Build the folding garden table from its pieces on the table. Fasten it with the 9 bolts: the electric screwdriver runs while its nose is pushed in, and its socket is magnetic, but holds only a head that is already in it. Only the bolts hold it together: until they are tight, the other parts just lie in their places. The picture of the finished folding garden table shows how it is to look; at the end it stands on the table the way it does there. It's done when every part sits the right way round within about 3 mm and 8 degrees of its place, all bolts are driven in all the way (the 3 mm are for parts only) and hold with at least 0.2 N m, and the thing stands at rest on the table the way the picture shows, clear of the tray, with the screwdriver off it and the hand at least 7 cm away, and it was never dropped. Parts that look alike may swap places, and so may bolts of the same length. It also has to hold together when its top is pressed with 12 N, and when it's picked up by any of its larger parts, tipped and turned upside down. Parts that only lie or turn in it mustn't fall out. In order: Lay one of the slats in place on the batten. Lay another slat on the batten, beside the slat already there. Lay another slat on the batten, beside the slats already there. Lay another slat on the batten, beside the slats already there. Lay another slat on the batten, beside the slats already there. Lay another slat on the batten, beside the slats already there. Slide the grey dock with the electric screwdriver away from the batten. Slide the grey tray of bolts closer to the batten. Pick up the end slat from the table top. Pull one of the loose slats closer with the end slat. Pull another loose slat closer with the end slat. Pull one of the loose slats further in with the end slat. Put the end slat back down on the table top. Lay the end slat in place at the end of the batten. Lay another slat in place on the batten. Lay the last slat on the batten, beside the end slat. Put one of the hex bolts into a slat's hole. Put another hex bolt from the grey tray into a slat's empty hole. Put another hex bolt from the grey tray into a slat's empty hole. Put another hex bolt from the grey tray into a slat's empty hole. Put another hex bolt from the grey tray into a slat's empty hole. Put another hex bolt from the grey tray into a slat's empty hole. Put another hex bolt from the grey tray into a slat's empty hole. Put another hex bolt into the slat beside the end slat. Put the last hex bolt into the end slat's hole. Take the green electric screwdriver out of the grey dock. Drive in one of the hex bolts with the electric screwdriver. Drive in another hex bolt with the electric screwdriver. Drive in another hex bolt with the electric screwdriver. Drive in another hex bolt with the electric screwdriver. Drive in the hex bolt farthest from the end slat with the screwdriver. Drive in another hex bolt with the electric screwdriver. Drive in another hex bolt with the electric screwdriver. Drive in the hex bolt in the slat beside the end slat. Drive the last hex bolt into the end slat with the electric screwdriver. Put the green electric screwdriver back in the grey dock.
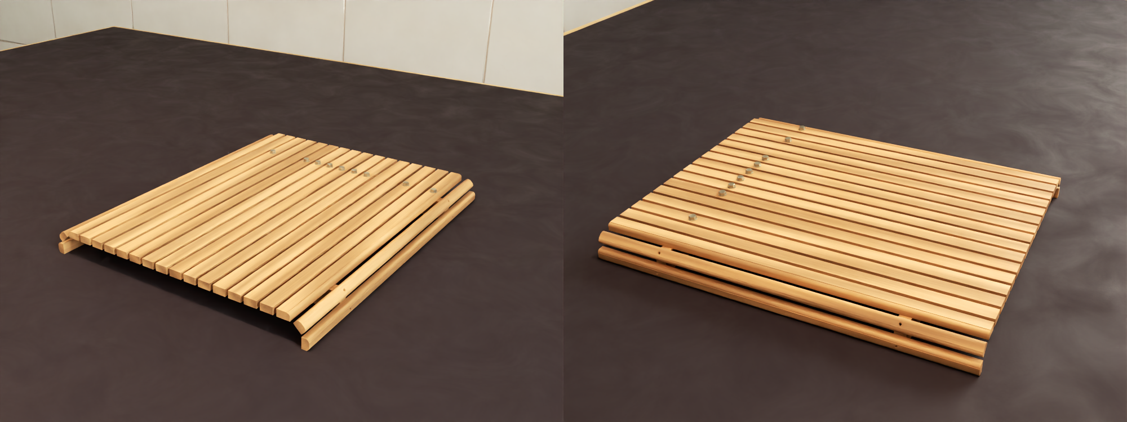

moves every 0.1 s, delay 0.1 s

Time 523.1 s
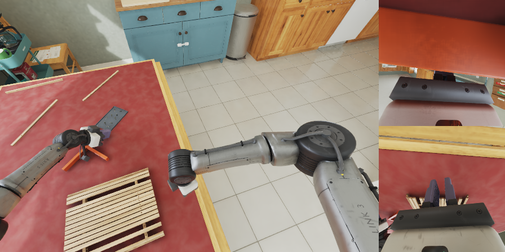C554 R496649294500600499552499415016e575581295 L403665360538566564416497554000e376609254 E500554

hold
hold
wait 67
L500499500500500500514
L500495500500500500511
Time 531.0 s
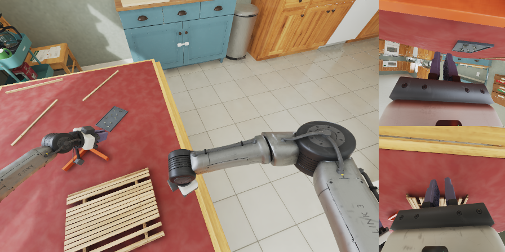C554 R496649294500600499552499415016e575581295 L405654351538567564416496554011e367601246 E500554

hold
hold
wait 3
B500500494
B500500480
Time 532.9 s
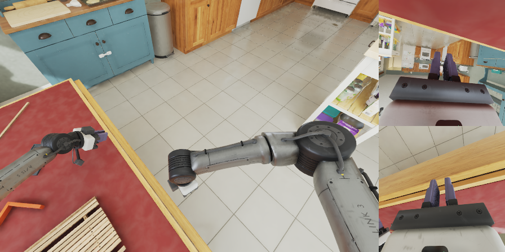C553 R494650296500600499552499414016e573582296 L404655353539567564416497555011e364602248 E500554

hold
hold
hold
hold
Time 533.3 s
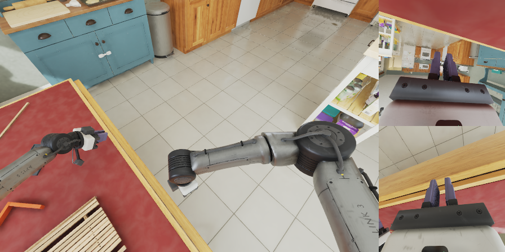C553 R494650296500600499552499415016e573582297 L404655353539567564416497554011e364602248 E500554

hold
hold
hold
hold
hold
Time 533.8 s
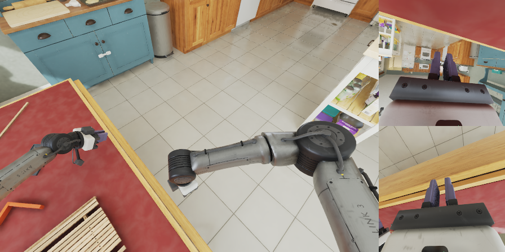C553 R494650296500600499552499415016e573582297 L404655353539567564416497554011e364602248 E500554

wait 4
L499500500500500500529
L496498499497497499500
L491496497493492498500
L483493494488486496500
L475492491484480494500
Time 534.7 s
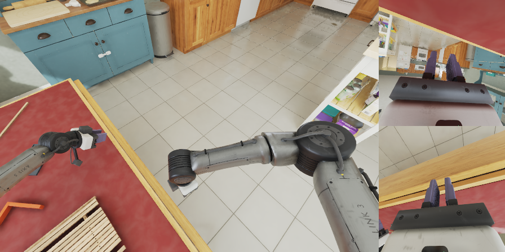C553 R494650296500600499552499415016e573582297 L401654352535570562412502548028e363600248 E500554

L467491489479473493500
L462491487476468492500
L459492486477465493500
L460495486479464495500
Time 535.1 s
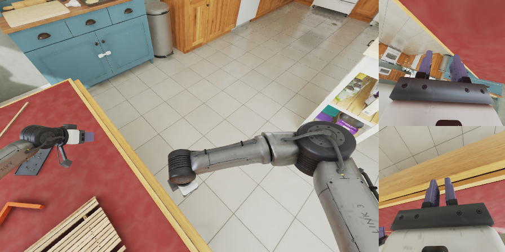C553 R494650296500600499552499415016e573582297 L387650347521584550402521506040e360594246 E500554

L459497485481461497500
L457497485481458498500
L456498484483457499500
L456498484486458501500
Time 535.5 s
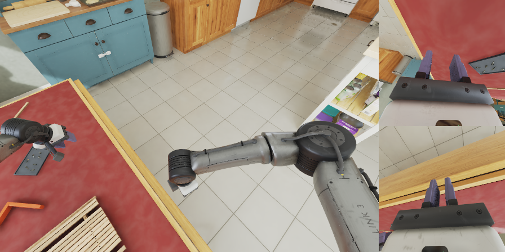C553 R494650296500600499552499415016e573582297 L369649340501595531418519446040e359590245 E500554

L455501484488457504500
L455503484489455506500
L460505486492459507500
L466505488494465507500
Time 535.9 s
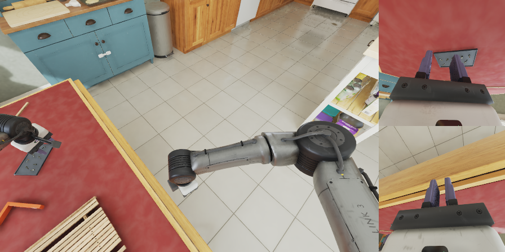C553 R494650296500600499552499415016e573582297 L350649333483598509466503406040e359589247 E500554

L476504491496475506500
L484502494498483505500
L492501497499491503500
hold
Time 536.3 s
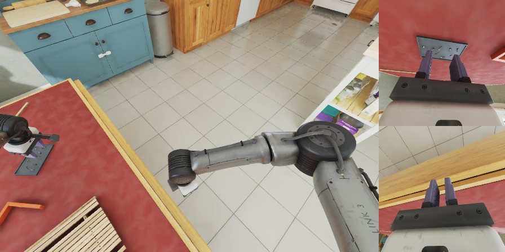C553 R494650296500600499552499415016e573582297 L341651329475597497499497400040e361589250 E500554

hold
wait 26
L499501500
L497504500
L494509501
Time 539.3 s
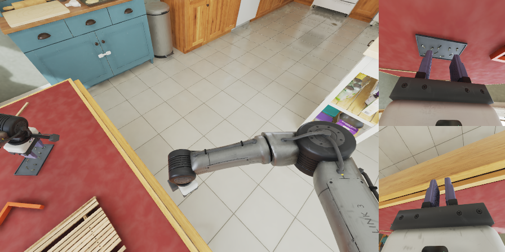C553 R494650296500600499552499415016e573582297 L340651329474597496500496400040e361589250 E500554

L490517502
L487523503
L486526503
L487525503
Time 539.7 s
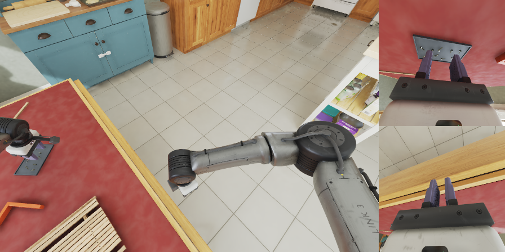C553 R494650296500600499552499415016e573582297 L337657330474597496500496400040e364592252 E500554

L491521503
L495516502
L497511500
L500508499
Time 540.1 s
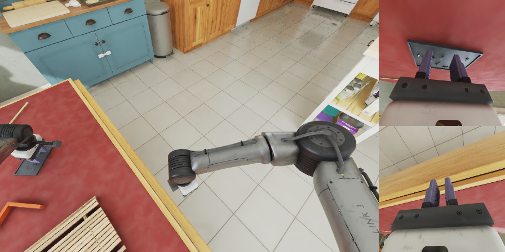C553 R494650296500600499552499415016e573582297 L332666331475597496500496400040e368597257 E500554

L502505499
L506503500
L513503498
L521503496e492495492
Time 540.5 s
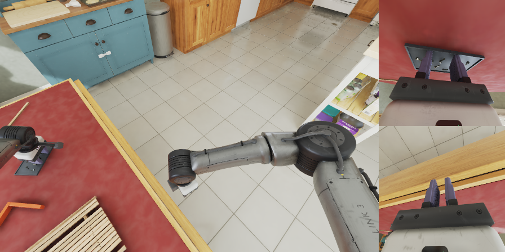C553 R494650296500600499552499415016e573582297 L333668331474596497500496400039e368598256 E500554

L534503494
L545504493
L550504492
L554504492
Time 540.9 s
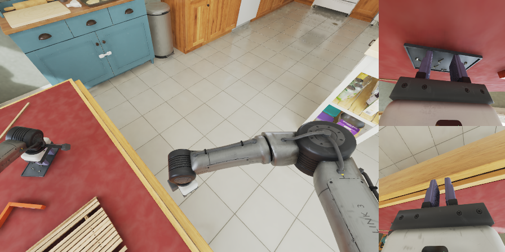C554 R492649290500600499551499414016e572581290 L343666324472596497500497400040e363594246 E500554

L555505492
L553505492
L550504491
L550504491
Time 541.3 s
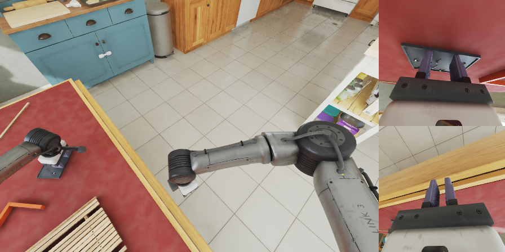C553 R494650296500600499552499415016e573582297 L360668326473596497500497400039e363595250 E500554

L549504490
L550504490
L547504491
L543504491
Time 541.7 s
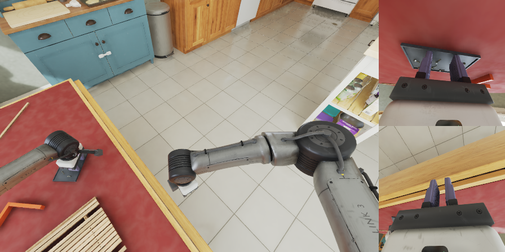C553 R494650296500600499552499415016e573582297 L381668322473596497500497400039e365597251 E500554

L534504493
L524504495
L513502497
L507499497
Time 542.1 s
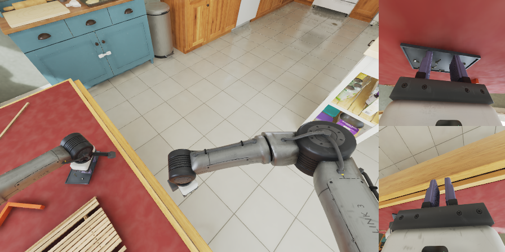C553 R494650296500600499552499415016e573582297 L391668320473596497500497400039e366599252 E500554

L503493498
L500486499
L497477500
L493470501e493484497
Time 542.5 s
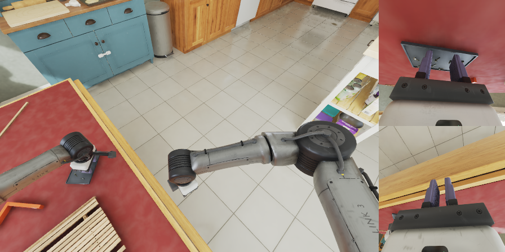C553 R494650296500600499552499415016e573582297 L392665320474597496499496400040e365598252 E500554

L492466501
L493467500
L495474500
L496483500
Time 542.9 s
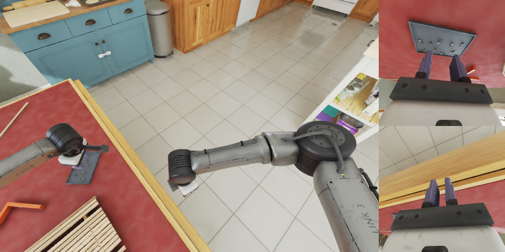C553 R494650296500600499552499415016e573582297 L389652320474597497499496400040e362592250 E500554

L498492500
hold
hold
hold
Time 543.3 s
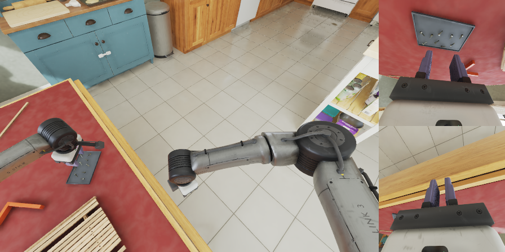C553 R494650296500600499552499415016e573582297 L388647320474597496500496400040e361590249 E500554

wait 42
R500497500 L500497500
R500490500 L500492500
R500480500 L500482500
R500470501 L500473500
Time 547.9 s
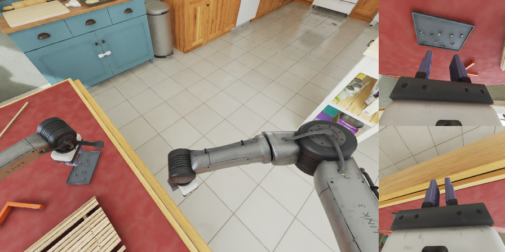C553 R494648296500600499552499415016e573581297 L388646320474597496500496400040e361589249 E500554

R500461500 L499464500
R500452500 L499456500
R500451499 L499455500
R500457500e502472499 L500459500
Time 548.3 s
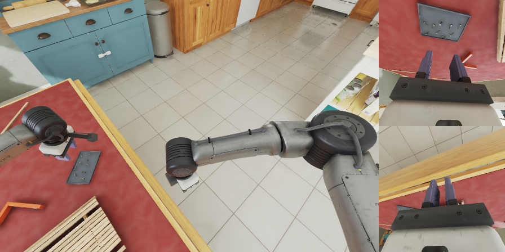C553 R494633296500600499552499415016e575573297 L388632320474597497499496400040e360585249 E500554

R500467500 L500469500e499487502
R500476500 L500479500
R500486500 L500488500
R500495500
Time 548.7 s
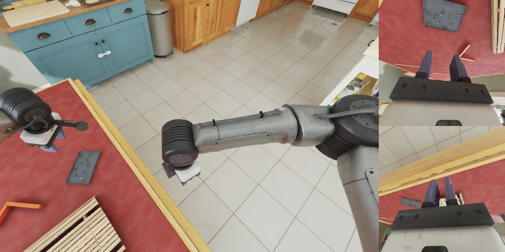C553 R494617296500600499552499415016e575562297 L388617320474597497499496400040e359579249 E500554

hold
L500500500
hold
hold
hold
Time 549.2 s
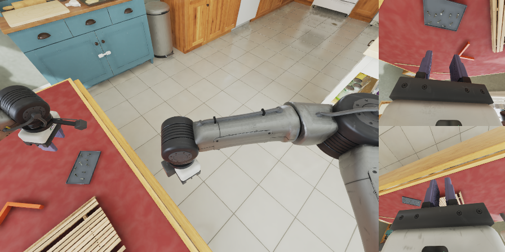C553 R494616296500600499552499415016e575562297 L388616320474597496499496400040e359579249 E500554

B497504493
B491511481
B483519467
B475526455
B469531444
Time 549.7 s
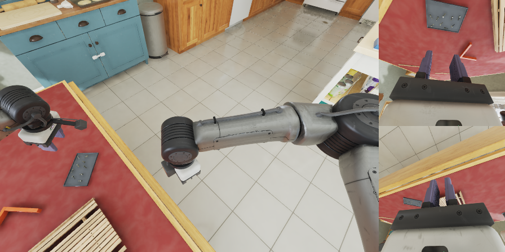C554 R496615292500600499550499413016e578561290 L391616318474597497497496400040e361579248 E500554

B463535434
B457537427
B452537423
B449536422
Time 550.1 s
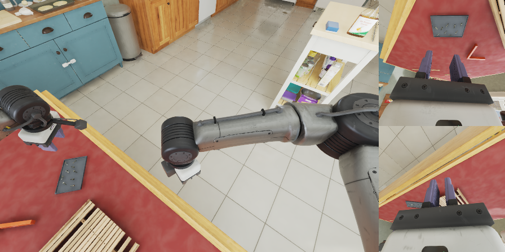C554 R496615287500600499547499412016e578561278 L392615317474597498494496400040e359578250 E500554

B448532423
B449527426
B452522432
B457517441
